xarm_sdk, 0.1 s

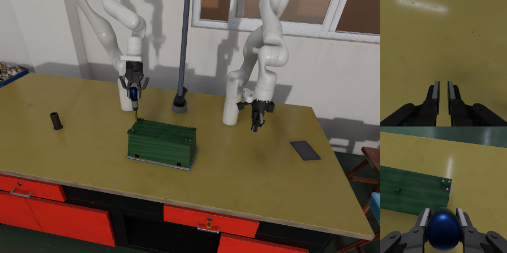R 392 -137 295, 43 6 -90, 14 -99 0, 35. L 432 422 232, 0 0 -100, -99 -17 0, 11. Camera 1310 262 809, -81 -11 -58, -17 98 5
right.set_servo_cartesian([391.9, -137.2, 295.2, 179.9, -25.6, 7.9])
right.set_gripper_position(348)
left.set_servo_cartesian([432.1, 421.8, 232.5, -179.8, -0.2, -80.1])
left.set_gripper_position(110)

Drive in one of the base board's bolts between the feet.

right.set_servo_cartesian([391.1, -137.7, 294.3, 180.1, -25.4, 7.7])
right.set_gripper_position(251)
